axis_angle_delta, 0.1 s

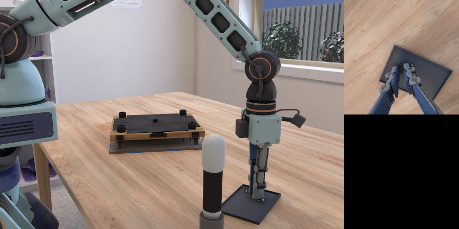R 483 -342 23, 0 0 -100, -42 -91 0, 13. Base. Camera -43 -867 375, 48 84 -24, 87 -50 -1

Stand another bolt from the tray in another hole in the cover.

position: -0.1 -0.1 -0.2; gripper: 0.6
base: 0.0 0.0 0.0
